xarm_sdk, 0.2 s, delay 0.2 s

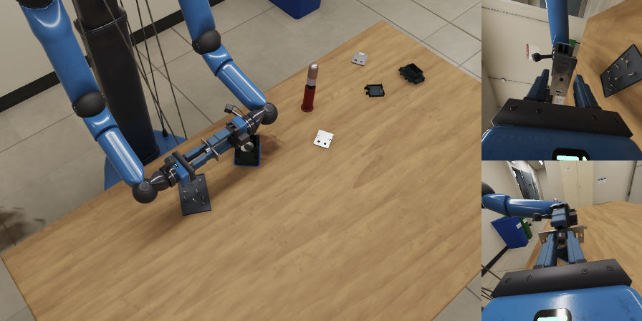R 491 -11 178, 0 100 0, 100 0 0, 24. L 491 17 178, -1 -100 -1, -1 1 -100, 49. Base. Camera 1246 -477 1359, -45 37 -81, 63 77 -1
right.set_servo_cartesian([491.5, -10.9, 178.2, -66.4, -89.9, -23.6])
right.set_gripper_position(213)
left.set_servo_cartesian([490.9, 17.3, 177.7, -90.4, -0.4, 179.6])
left.set_gripper_position(442)
base.move(0.0, 0.0, 0.0)

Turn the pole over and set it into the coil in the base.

right.set_servo_cartesian([491.2, -10.9, 178.8, -41.0, -89.8, -49.0])
right.set_gripper_position(1)
left.set_servo_cartesian([490.7, 16.9, 178.2, -90.4, -0.4, 179.6])
left.set_gripper_position(80)
